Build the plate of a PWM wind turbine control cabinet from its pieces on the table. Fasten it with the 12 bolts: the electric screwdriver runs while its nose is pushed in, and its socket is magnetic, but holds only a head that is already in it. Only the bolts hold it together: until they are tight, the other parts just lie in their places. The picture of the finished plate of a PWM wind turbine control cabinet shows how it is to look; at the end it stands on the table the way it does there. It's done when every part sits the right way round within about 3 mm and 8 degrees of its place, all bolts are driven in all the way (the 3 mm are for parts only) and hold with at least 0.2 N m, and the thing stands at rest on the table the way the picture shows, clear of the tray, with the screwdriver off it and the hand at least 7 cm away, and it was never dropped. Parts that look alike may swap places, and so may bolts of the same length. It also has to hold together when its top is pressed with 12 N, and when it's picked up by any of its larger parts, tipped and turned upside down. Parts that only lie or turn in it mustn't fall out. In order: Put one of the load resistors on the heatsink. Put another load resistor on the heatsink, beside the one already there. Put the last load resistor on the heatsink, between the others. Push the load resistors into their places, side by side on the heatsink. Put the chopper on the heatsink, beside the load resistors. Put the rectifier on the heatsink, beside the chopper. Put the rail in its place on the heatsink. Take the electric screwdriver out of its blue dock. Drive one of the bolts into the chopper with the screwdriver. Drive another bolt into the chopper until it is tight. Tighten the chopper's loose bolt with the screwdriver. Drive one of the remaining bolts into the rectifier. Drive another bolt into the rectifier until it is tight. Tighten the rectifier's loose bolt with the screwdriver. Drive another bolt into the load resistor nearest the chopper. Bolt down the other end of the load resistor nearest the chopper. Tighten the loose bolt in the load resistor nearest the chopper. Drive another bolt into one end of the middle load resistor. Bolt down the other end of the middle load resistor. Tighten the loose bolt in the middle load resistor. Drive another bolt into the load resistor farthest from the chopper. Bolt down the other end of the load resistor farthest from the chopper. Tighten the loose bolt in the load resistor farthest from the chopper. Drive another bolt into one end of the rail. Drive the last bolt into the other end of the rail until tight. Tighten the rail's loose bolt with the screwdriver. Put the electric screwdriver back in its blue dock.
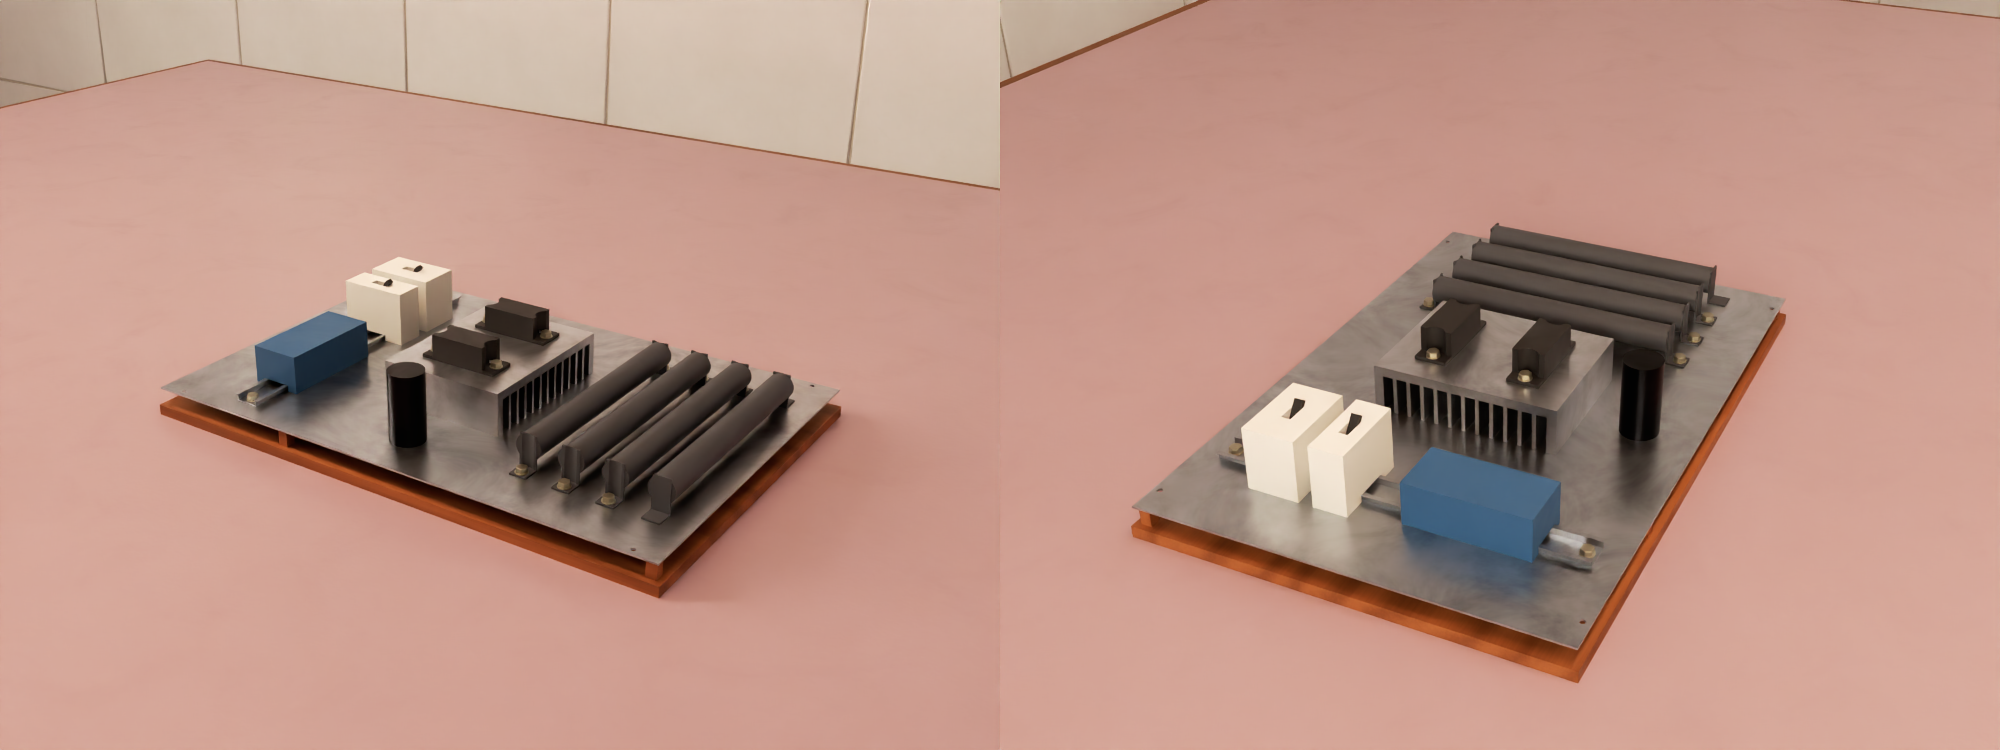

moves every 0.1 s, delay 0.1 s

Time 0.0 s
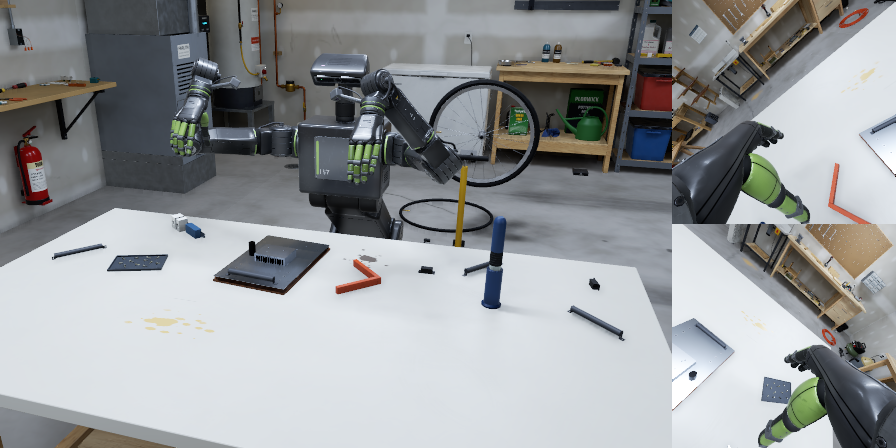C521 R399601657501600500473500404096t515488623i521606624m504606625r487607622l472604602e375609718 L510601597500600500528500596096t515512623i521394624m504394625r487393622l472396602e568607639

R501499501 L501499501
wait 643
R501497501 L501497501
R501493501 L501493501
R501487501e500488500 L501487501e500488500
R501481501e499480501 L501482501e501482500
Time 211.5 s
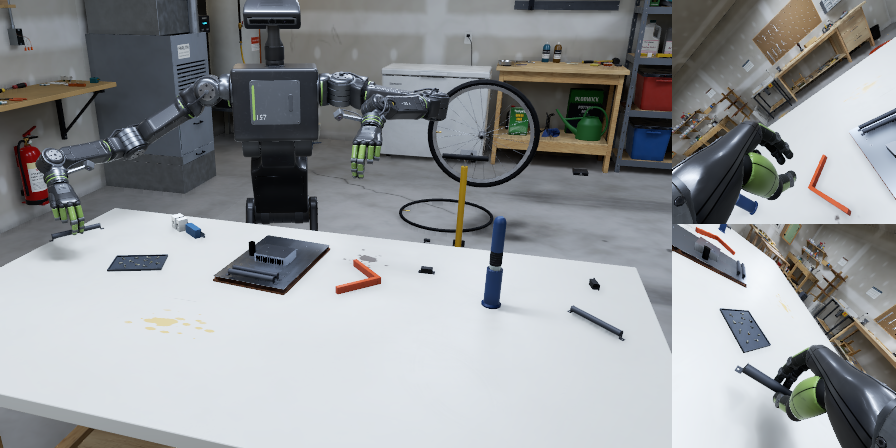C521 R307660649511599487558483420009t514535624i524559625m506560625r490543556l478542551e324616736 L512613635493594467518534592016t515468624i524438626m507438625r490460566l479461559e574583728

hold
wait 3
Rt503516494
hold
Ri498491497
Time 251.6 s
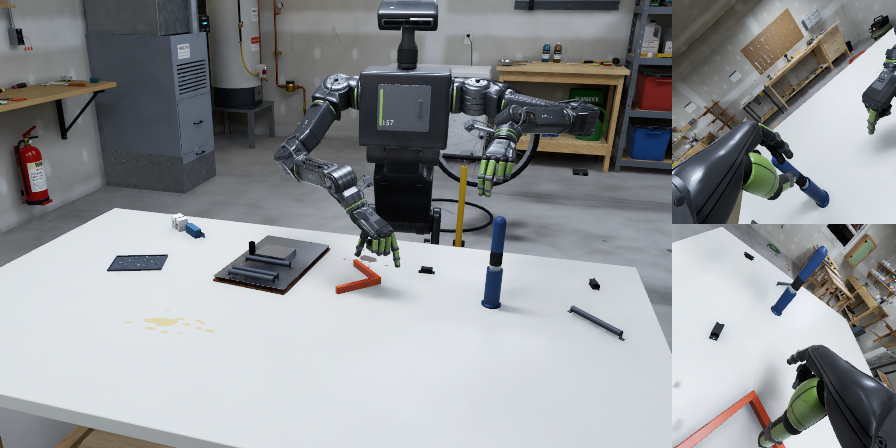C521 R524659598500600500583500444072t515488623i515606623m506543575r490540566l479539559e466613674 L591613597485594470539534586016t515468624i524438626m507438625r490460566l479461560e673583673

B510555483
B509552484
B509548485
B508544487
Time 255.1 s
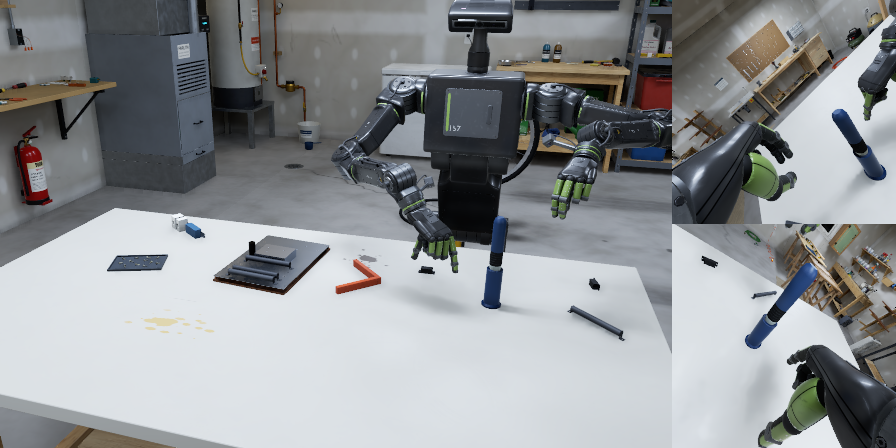C521 R556653583500600499573499432072t515488623i515606623m506543575r490540566l479539559e505611666 L627619571482595474554531578019t515470624i524436625m507436625r490460566l479461560e715583641

R470473519495515497500 L518537483502513497500t500503500i500498500m500497500
R469475519494516497500 L519539482503513497500
R470476519494516497500 L519538483503513497500t500502500i500498500m500498500
R469477519495515497500 L519538484502513497500t500502500i500498500
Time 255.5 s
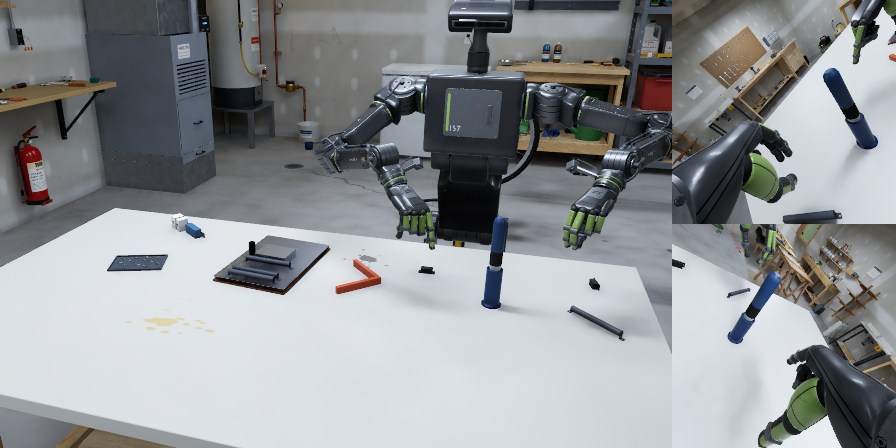C521 R543641590503599490556490418072t515488623i515606623m506543575r490540566l479539559e492611678 L635635563482597482569525568025t515473624i524434625m507433625r490460566l479461560e715586641

R468477519495515497500 L519539484502512496500t500502500i500498500m500498500
R468476519494516498500 L516537485502511497500
R470477519494516498500 L512533487501510498500i500499500
R471477519494515497500 L508528491500507498500
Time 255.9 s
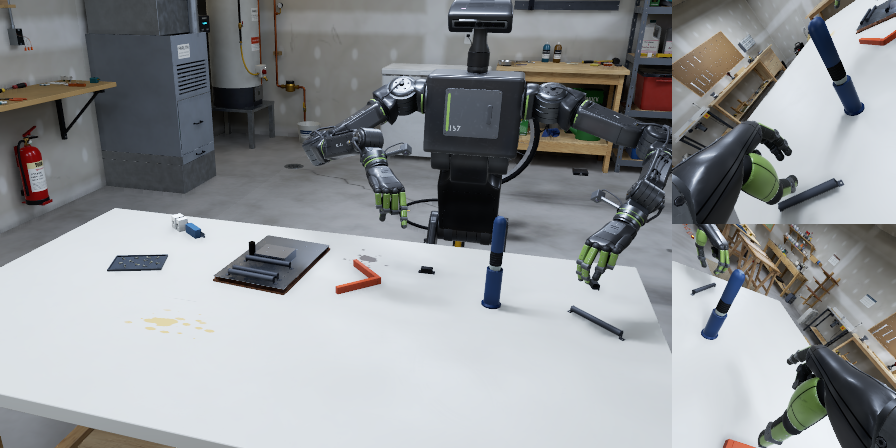C521 R530631597504598480535480408072t515488623i515606623m506543575r490540566l479539559e483608692 L643653556483598489581520555029t515475624i524432625m507431625r490460566l479461560e709593636

R471477518494515497500 L505523496500503498500
R473479516495515498500 L502514500500501499500
R475481515496513498500
R479484513496511498500
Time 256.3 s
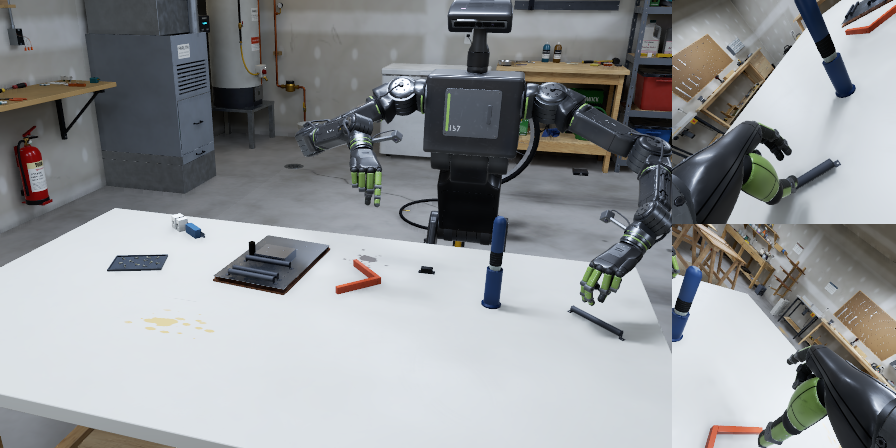C521 R518622604502596471512471405072t515488623i515606623m506543575r490540566l479539559e477605704 L646663553484598491585518550029t515475624i524431625m507431625r490460566l479461560e703600634

R483487511497509498500e493490515
R489492507498505499500 Le499497498
R496496503499502500500
hold
